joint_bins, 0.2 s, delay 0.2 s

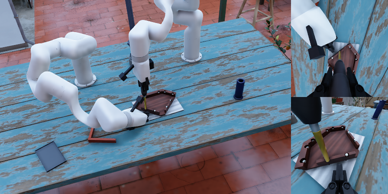R joints -45 74 65 107 -11 58 -106, 479 -81 31, -48 71 -52, 83 56 0, 0. L joints 39 16 9 104 -4 60 149, 432 -65 188, 1 1 -100, -99 -17 -1, 33. Camera 1536 -289 1113, -73 15 -67, 27 96 -7

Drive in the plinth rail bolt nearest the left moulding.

128 128 128 128 128 128 128 0 128 128 128 129 128 128 128 0
